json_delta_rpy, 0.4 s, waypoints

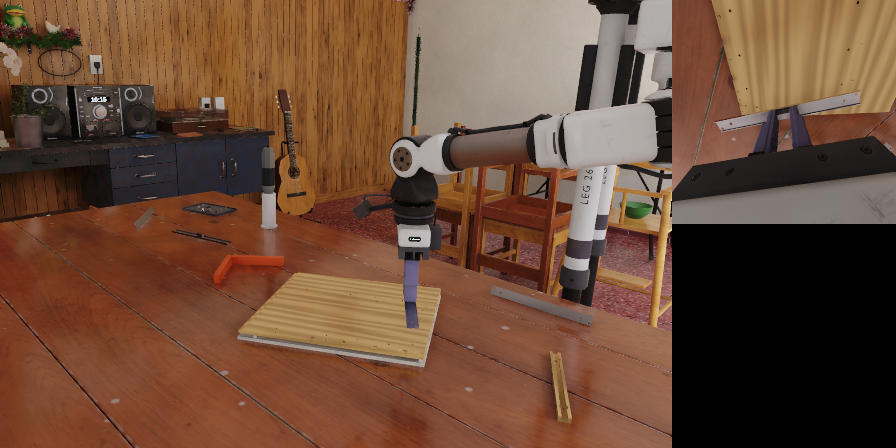R 550 -351 88, 0 1 -100, -89 -45 0, 17. Base. Camera 1346 -8 439, -82 -50 -27, -53 85 2

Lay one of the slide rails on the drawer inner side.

{"arm": {"position": {"x": -5.5, "y": -34.9, "z": -19.8}, "rotation": {"roll": -0.3, "pitch": 0.0, "yaw": -10.8}, "grip": 0.10}, "base": {"forward": 0.1, "left": 0.0, "turn_left": 0.0}}
